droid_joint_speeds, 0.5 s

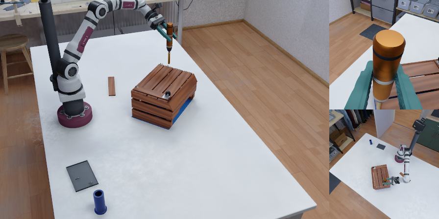R joints -28 38 69 -92 97 -103, 532 46 340, 44 -75 -49, -87 -49 -3, 31. Camera -82 -1475 1144, 28 74 -61, 94 -35 2

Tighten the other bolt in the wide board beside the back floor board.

[-0.04, 0.06, -0.06, -0.07, 0.10, -0.07, 0.99]
